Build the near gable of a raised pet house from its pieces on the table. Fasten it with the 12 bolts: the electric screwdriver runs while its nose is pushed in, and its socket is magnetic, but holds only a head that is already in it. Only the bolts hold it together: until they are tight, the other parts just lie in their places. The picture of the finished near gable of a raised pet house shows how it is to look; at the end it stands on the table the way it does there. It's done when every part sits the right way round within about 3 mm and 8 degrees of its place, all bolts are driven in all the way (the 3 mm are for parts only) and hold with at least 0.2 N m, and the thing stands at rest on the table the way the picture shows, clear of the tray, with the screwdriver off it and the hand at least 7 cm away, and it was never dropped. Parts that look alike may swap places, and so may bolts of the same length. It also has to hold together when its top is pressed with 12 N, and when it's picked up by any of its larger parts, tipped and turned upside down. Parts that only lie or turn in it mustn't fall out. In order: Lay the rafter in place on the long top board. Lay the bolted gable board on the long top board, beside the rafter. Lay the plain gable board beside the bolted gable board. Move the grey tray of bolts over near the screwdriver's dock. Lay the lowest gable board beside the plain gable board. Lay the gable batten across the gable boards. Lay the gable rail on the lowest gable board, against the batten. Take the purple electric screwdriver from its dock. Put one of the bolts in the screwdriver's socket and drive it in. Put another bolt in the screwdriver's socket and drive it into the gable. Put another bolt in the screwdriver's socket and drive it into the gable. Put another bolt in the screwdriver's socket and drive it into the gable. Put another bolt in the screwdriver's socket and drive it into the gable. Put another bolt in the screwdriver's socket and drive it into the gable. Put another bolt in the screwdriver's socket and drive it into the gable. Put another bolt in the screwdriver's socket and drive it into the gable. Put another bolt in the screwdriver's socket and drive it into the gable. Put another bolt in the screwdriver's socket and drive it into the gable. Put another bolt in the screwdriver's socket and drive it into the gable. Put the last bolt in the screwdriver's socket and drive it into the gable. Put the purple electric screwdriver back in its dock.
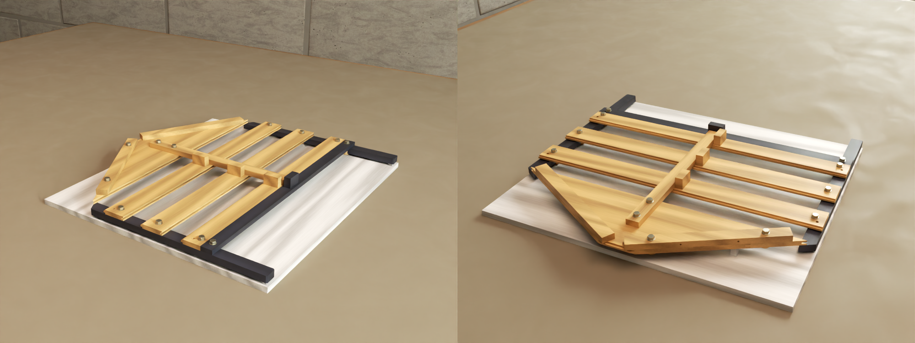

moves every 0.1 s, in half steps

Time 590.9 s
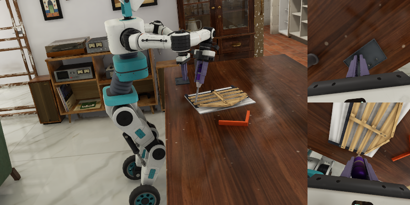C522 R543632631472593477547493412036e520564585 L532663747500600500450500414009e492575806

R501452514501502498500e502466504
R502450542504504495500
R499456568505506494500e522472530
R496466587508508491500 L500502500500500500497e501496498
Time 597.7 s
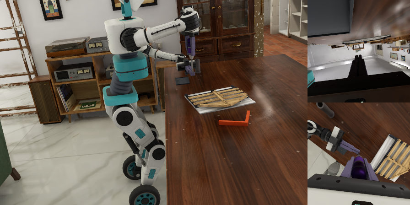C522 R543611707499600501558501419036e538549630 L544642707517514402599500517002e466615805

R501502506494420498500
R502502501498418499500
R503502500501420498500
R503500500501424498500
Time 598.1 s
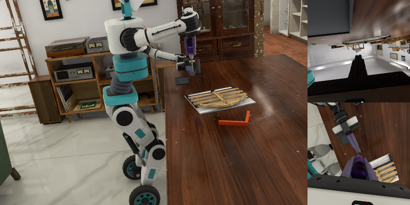C522 R543611707500600499594500467036e538551633 L544642707517514402599500517001e466615805

R503500500500430500500
R503500500500436500500e500502497
R503500500503452500500
R503498500501472498500
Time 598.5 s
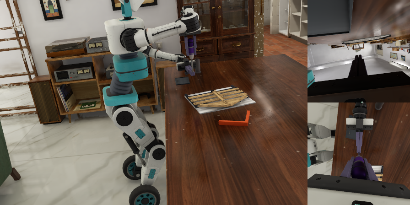C522 R544611707500600499600500508036e538552633 L544642707517513402599500517001e466615805

R502498501501488498500
hold
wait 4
R500496500
R501494498
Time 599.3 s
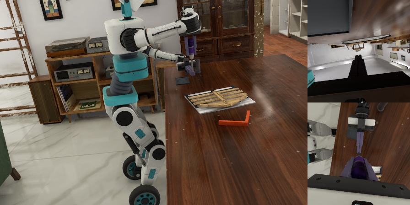C522 R544611707500600499599500511036e538552633 L544642707517513402599500517001e466615805

hold
hold
R502496501
hold
L498502499500500500500
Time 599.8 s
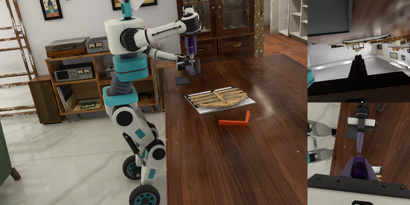C522 R544611707500600499599501511036e538552632 L544642707517513402599500517001e466615805

hold
hold
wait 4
L499502502500500500514
L499502502500500500511
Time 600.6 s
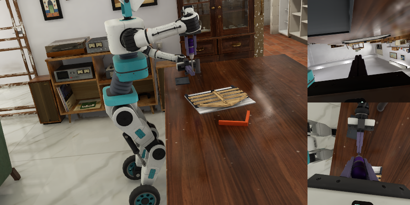C522 R544611707499600499599501511036e538552633 L544642707518512402598500518001e466615805

hold
L498502499
hold
hold
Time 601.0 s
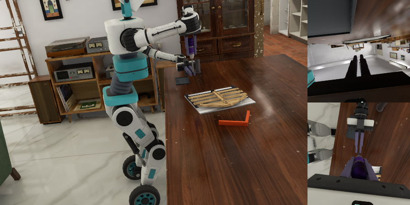C522 R544611707501600500599500511036e538552632 L543642707517513402598500517012e466616805

hold
R500490497 L500498510503500500500
R503478497499498502500 L497498523507500501500
R515478484500494500500 L496504527525498505500
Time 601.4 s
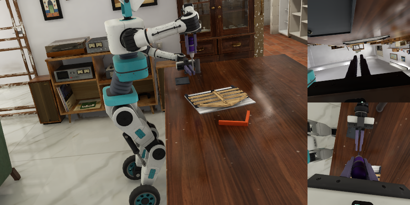C522 R545608706500600499599500512036e538551632 L543642710517518403598500518012e465614806

R531490466500486500500 L499514527548494511500
R547500448500482500500 L503516528565492515500
R556506440500480500500 L503516531571490517500
R559510437500478500500 L501514537570484518500
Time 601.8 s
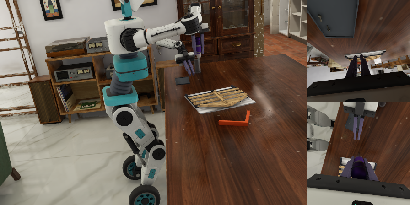C522 R556609695500600500597500526036e537552624 L543646716519562424597501524012e473593816

R558514439500476500500 L500512538562476519500
R558516439498476499500 L498510537555466519500
R560516436498476499500 L495508535545452521500
R561514434500476500500 L492506532535440521500
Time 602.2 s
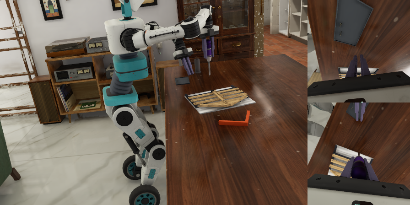C522 R569613681500600499590500543036e536556615 L542648724524588459585501552012e483577814

R564512431500476500500 L486508530525426517500e529494477
R567510431498474499500 L480508528516414515500
R568510429498474499500 L475506524509408515500
R569512427500474500500 L473508524507406516500
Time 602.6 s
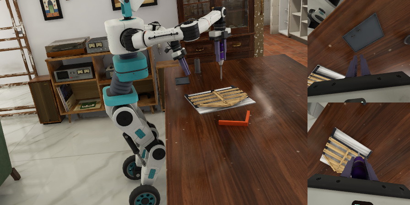C522 R583616666499600499580501560036e535558610 L537649730530595487537501593012e489577809

R569514425501474498500 L471510523505404517500
R569514425500472497500 L471508523502402517500
R571510426498472499500 L470506522499402517500
R571508429498474499500 L468506520496402517500e511514480
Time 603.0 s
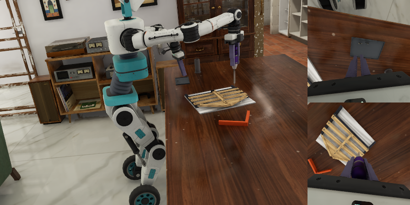C522 R599619649499600499566501575036e535560610 L530651735519598507464501593012e494582802

R565512436500476497500 L465506518493404515500
R552518449500480497500 L465504518490404512500
R534526468498486499500 L466506516487404513500
R517528488 L469506513485404509500
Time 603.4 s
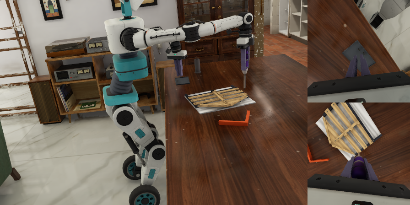C522 R608624639499600499556501583036e537561616 L523652739504600506411500546012e492586803

R506520499 L473510511488416506500
L481514508489434504500
R500498503 L487522503493458502500
R500498503 L492532501497480500500
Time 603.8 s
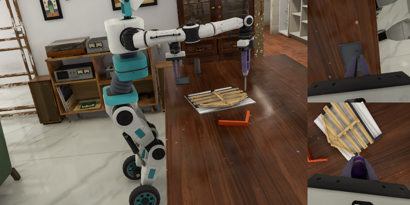C522 R609626639500600499556501583036e537562617 L519656740500600500400500504012e486591806

L497526500
hold
hold
hold
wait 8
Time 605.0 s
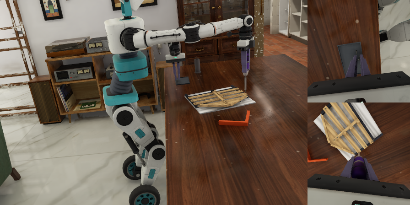C522 R609626639500600499556501583036e537562617 L519658740500600500400500503012e485593807

hold
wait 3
R497498500
R496502502
R493506502
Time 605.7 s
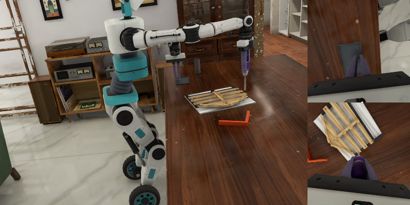C522 R609627640500600499556501583036e537562617 L519658740500600500400500503012e485593807

R495506503
R497504503
R499502502
R499502502
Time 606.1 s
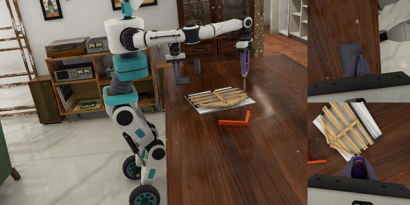C522 R608628640500600499556501583036e537563616 L519658740500600500400500503012e485593807

R500502500
R500502500
R500502500
R500502500
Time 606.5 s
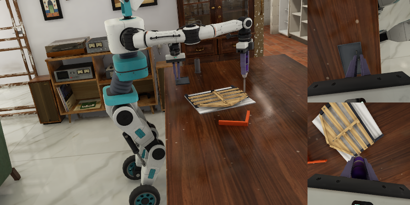C522 R608629640500600499556501583036e537563616 L519658740500600500400500503012e485593807

R500502500
R500502500
R498502499
R498504499
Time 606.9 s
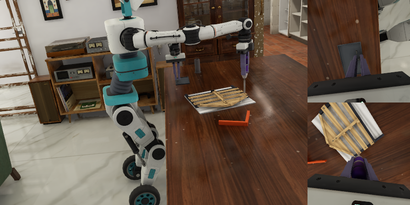C522 R608630640500600499556501583036e537564616 L519658740500600500400500503012e485593807

hold
R500498500
hold
hold
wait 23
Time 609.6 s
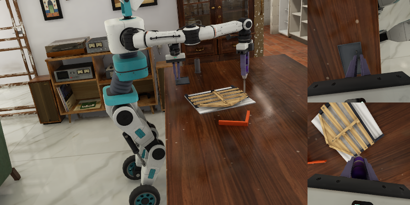C522 R608630640500600499556501583036e537564615 L519658740500600500400500503012e485593807

R498500499 L500502503500500503500
R498504499 L501504506500498510500
R498508499 L502504507499498514500
R500512500 L502506507500500516500
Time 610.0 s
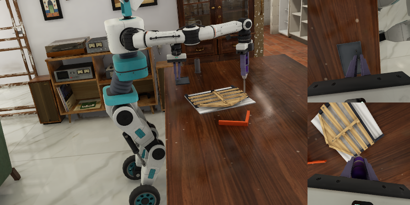C522 R608631640500600499556500583036e537564615 L519659741494600500400494502012e486593806

R501512498 L502508507501500514500
L499506504500500513500
L499506502501500508500
R500508500498498499500 L502508501500500503500
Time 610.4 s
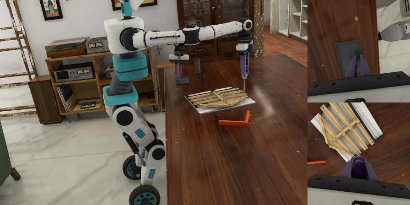C522 R608631640500600499556501583036e537564616 L519660742485599500401485502012e488593804

L502508501
L499506502
L500504500
L501504498
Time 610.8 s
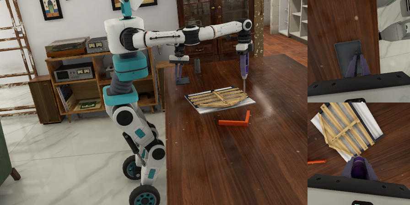C522 R608631640500600499556501583036e537565615 L519662742485599500401485502012e487594804

L503504500
R501510498 L503502500
L506500499501500498500
L506500499499500494500
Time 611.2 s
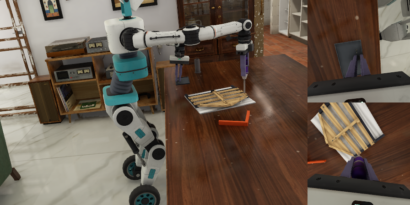C522 R608631640500600499556501583036e537565615 L520662742485599500401485503012e488594803

L506502499499500489500
R500508500 L504504501500500484500
L504504501500500484500
L503504500500500484500
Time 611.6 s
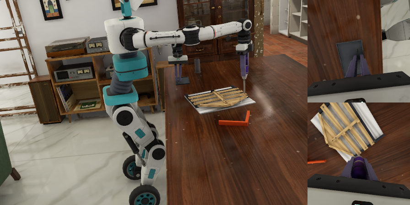C522 R608631640500600499556501583036e537565615 L520662742495600500400495503012e485594806

L502504501500500490500
R501510498 L500504500
hold
hold
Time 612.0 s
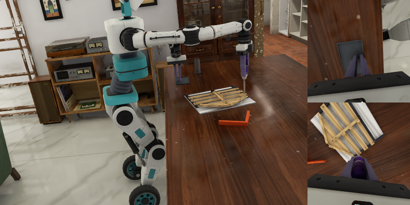C522 R608632640500600499556501583036e537565615 L520662742500600500400500503012e484594807

L503504500500500500494
hold
hold
hold
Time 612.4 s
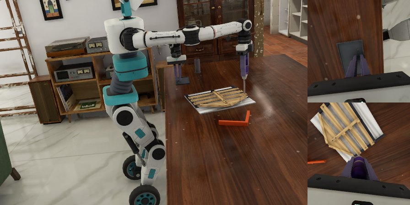C522 R608632640500600499556501583036e537565615 L520662742500600500400500503012e484594807

hold
hold
hold
hold
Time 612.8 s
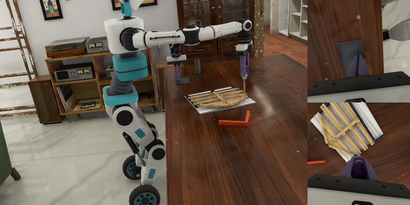C522 R608632640500600499556501583036e537565615 L520662742500600500400500503006e484594807

hold
R501510498
hold
hold
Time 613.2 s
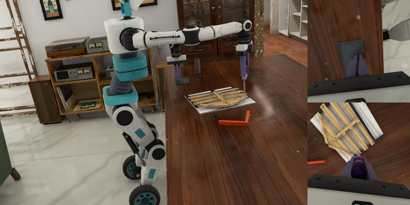C522 R608632640500600499555501583036e537565615 L520662742500600500400500503006e484594807

R500508500
L500504500
L500502500
R501508498 L502502501
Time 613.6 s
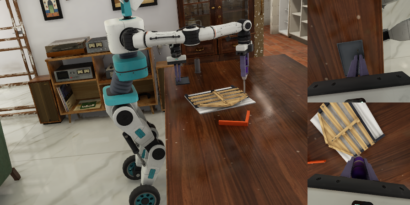C522 R608632640500600499556501583036e536565615 L520662742500600500400500503006e484594807

L503502503
L503502505
L505502507
R501510498 L505502507
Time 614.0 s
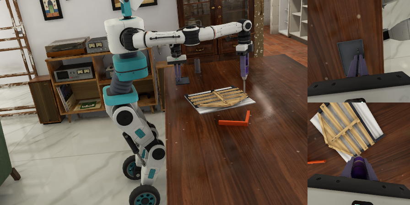C522 R608632640500600499556501583036e537565615 L521662743500600500400500503006e483594807

L503502505
L502502504
R502510501 L503502503500500500506
hold
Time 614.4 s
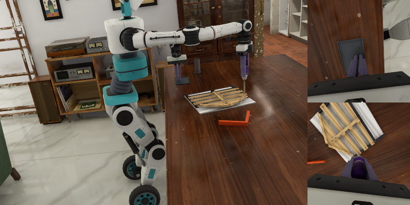C522 R608632640500600499556501583036e537565615 L521662743500600500400500503006e483594808

hold
hold
hold
L500502500
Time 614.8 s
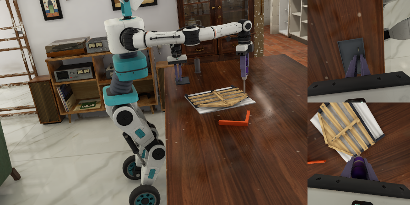C522 R608632640500600499555501584036e537565615 L521662744500600500400500503012e483594808

hold
hold
hold
hold
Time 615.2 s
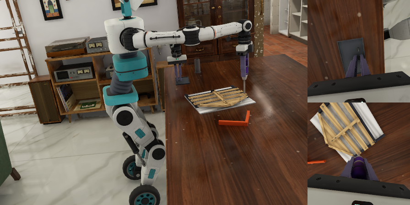C522 R608632640500600499556501583036e537565615 L521662744500600500400500503012e483594808

hold
hold
L501500498500500500497
L501494498500500500507
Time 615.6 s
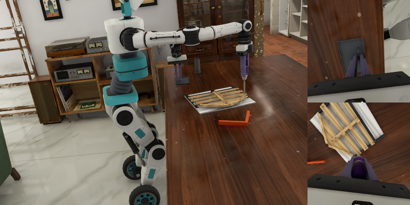C522 R608632640500600499556501583036e537565615 L521662744500600500400500503012e483594808

L500484497
L501482493
L500484487
L500490487
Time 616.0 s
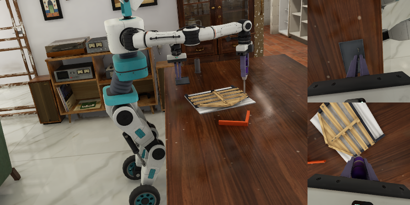C522 R608632640500600499556501583036e537565615 L521659742500600499400500503008e484593807

hold
L501500498
hold
hold
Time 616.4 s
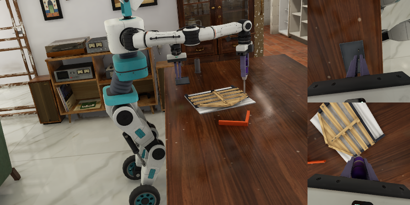C522 R608632640500600499556501583036e537565615 L521658741500600500400500503009e485593807

hold
hold
hold
hold
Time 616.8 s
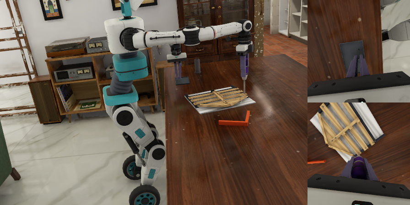C522 R608632640500600499556501583036e537565615 L521658741500600500400500503009e485593807

hold
hold
hold
hold
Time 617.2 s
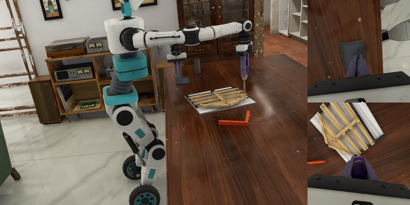C522 R608632640500600499556501583036e537565615 L521658741500600500400500503009e485593807

hold
hold
hold
hold
